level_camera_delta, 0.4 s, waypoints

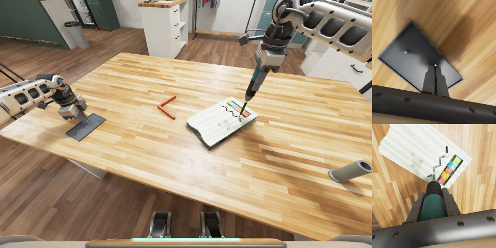R 252 262 412, 0 100 0, 17 0 98, 34. L -483 463 407, 0 100 0, -16 0 99, 2. Base. Head 0 50. Camera 478, 0 77 64, 100 0 0

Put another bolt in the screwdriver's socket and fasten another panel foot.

R500506500501498500466 L500502500500500500498 B500500500 E500500
